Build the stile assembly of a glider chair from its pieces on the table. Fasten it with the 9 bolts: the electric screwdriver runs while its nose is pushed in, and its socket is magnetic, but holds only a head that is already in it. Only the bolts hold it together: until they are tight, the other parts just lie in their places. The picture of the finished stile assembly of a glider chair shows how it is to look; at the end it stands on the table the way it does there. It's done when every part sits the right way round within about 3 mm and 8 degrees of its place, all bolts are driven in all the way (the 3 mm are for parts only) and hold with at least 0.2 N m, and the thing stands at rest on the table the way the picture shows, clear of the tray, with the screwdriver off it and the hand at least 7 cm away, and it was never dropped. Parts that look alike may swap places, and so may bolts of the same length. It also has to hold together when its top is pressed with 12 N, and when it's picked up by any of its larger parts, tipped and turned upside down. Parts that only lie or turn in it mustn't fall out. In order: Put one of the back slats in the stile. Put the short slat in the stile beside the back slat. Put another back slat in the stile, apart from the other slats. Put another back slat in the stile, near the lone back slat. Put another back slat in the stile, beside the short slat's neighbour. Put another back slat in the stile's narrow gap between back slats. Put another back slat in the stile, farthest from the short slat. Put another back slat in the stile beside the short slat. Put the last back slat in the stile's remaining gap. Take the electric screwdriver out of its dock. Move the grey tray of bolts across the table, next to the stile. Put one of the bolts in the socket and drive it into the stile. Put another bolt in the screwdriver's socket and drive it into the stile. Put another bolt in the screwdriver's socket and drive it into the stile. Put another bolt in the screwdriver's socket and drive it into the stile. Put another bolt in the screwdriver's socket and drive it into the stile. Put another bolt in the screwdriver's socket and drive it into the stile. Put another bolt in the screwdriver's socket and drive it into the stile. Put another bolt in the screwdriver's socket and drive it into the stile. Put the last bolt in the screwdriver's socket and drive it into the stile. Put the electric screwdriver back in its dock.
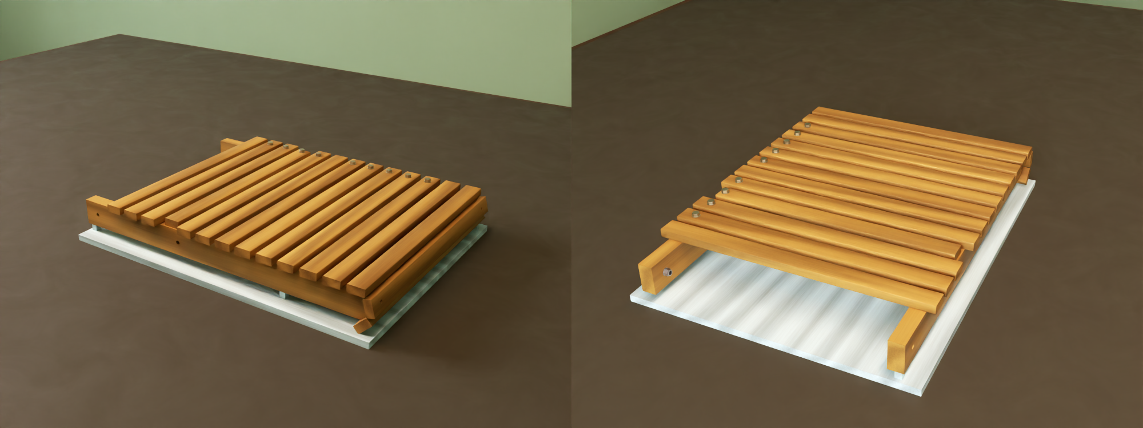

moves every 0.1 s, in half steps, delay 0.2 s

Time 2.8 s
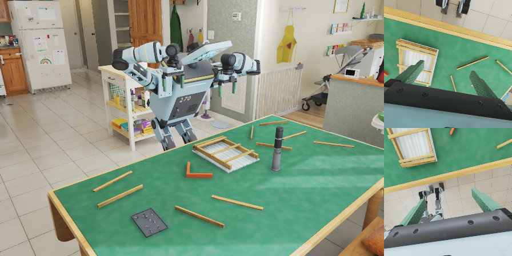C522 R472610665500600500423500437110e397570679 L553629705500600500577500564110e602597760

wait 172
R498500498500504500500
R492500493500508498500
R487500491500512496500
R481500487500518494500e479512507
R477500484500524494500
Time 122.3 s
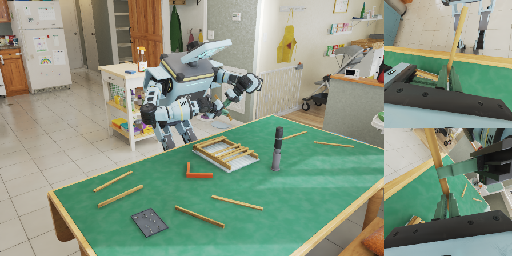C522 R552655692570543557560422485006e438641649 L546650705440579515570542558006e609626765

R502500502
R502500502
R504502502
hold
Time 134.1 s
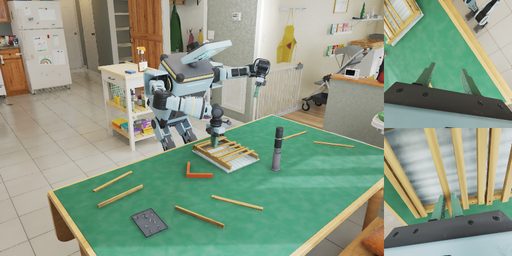C522 R529688639494600495559500419015e457620647 L606645746478594474516529594060e618617833

R496504504
R498504500
R500502498
R500502496
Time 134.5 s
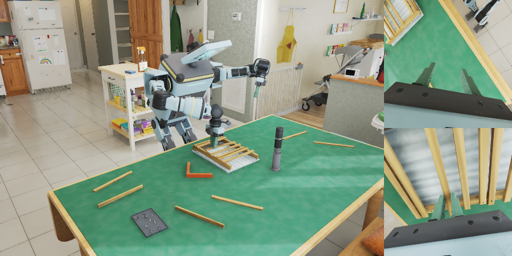C522 R529689640494600495559500419015e456620647 L606645746478594474516529594060e618617833

R502502494
R502502494498500502500
hold
hold
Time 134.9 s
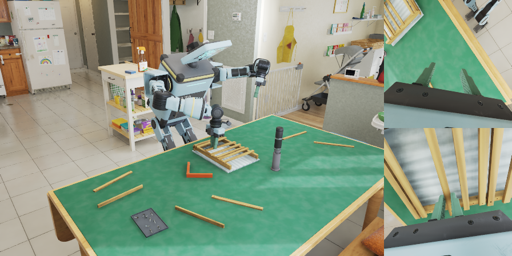C522 R529689639494600496559500420015e456620647 L606645746478594474516529594060e618617833

R498502500
R496502500
R496502500
hold
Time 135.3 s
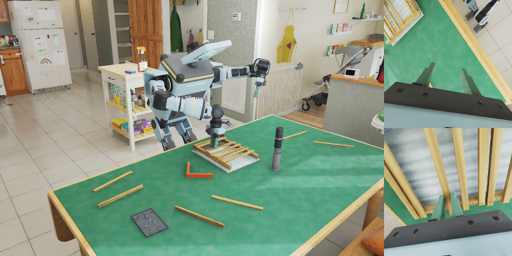C522 R529690639494600495559499419015e457620647 L606645746478594474516529594060e618617833

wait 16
R500502500
R500504500
R502506500
R502506500
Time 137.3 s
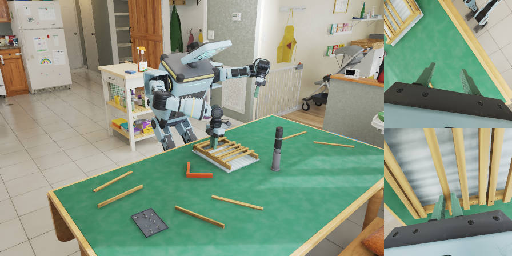C522 R529690639494600495559500419015e456620647 L606645746478594474516529594060e618617833

R500506500
hold
R498504500
R500502500500500500514
